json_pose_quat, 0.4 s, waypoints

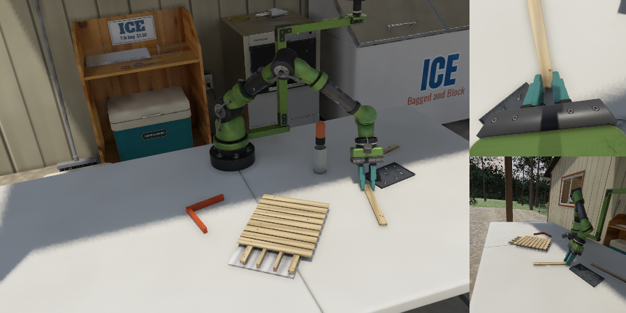R 362 352 779, 33 -10 -94, -28 -96 0, 22. Camera 1477 -346 1622, -85 20 -49, 27 96 -8
{"arm": {"position": [0.362, 0.352, 0.779], "rotation": [0.025, 0.975, -0.141, 0.172], "gripper": 0.022}}

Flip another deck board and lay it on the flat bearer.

{"arm": {"position": [0.372, 0.349, 0.829], "rotation": [0.011, 0.980, -0.186, 0.076], "gripper": 0.019}}
